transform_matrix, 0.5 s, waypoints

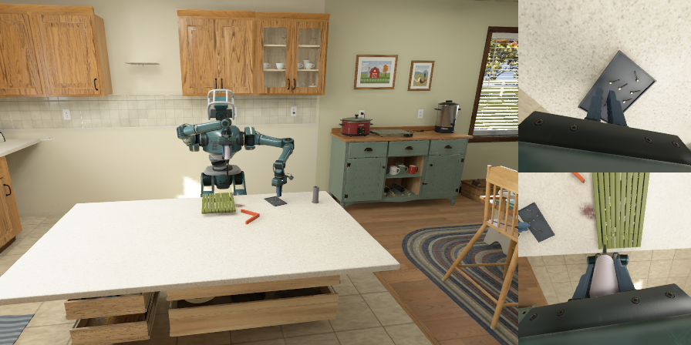R 439 15 1077, 0 0 -100, 17 -98 0, 33. L 508 353 805, 0 0 -100, 67 -75 0, 11. Base. Camera 2499 -86 1568, -95 14 -29, 15 99 0
right matrix: 0.985 0.174 0.002 0.439 0.174 -0.985 -0.001 0.015 0.002 0.002 -1.000 1.077; gripper: 0.033
left matrix: 0.746 0.666 0.000 0.508 0.666 -0.746 -0.001 0.353 0.000 0.001 -1.000 0.805; gripper: 0.011
base: 0.000 0.000 0.000

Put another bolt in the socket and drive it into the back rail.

right matrix: 0.986 0.169 0.005 0.439 0.169 -0.986 0.002 0.015 0.005 -0.001 -1.000 1.078; gripper: 0.001
left matrix: 0.705 0.709 -0.007 0.499 0.709 -0.705 0.003 0.348 -0.003 -0.007 -1.000 0.787
